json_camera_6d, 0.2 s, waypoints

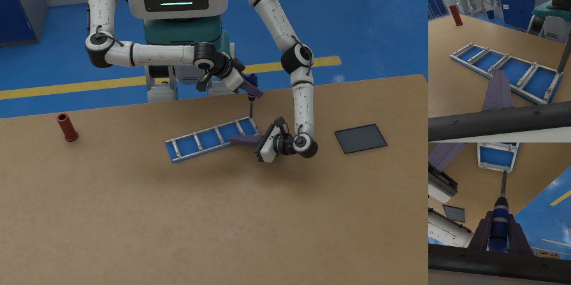R 137 -172 1409, 63 28 72, -35 -73 59, 30. L 69 -10 1448, -79 -8 61, 48 -70 53, 0. Base. Camera 1920, -5 -62 -78
{"right": {"position": [0.137, -0.172, 1.409], "rotation": [-0.693, 0.623, 0.363, -0.347, -0.729, 0.590], "gripper": 0.030}, "left": {"position": [0.069, -0.010, 1.448], "rotation": [-0.387, -0.710, -0.588, 0.480, -0.700, 0.529], "gripper": 0.000}, "base": [0.000, 0.000, 0.000]}

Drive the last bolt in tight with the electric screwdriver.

{"right": {"position": [0.138, -0.175, 1.400], "rotation": [-0.693, 0.624, 0.361, -0.348, -0.728, 0.591], "gripper": 0.000}, "left": {"position": [0.070, -0.008, 1.453], "rotation": [-0.403, -0.705, -0.584, 0.476, -0.706, 0.524], "gripper": 0.000}, "base": [0.000, 0.000, -0.001]}
